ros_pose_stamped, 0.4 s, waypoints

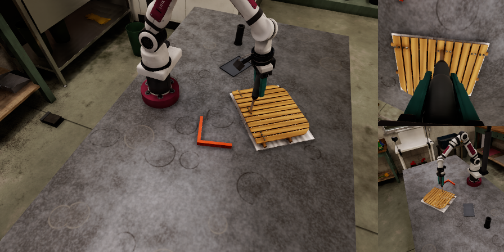R 409 22 160, 16 11 -98, -58 82 0, 34. Camera 403 -648 745, -23 56 -79, 93 38 0
pose: {position: {x: 0.4088, y: 0.0224, z: 0.1598}, orientation: {x: -0.302, y: 0.949, z: 0.027, w: 0.092}}
gripper: {position: 0.0344}

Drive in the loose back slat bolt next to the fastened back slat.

pose: {position: {x: 0.4083, y: 0.0221, z: 0.1548}, orientation: {x: -0.300, y: 0.949, z: 0.027, w: 0.089}}
gripper: {position: 0.0245}
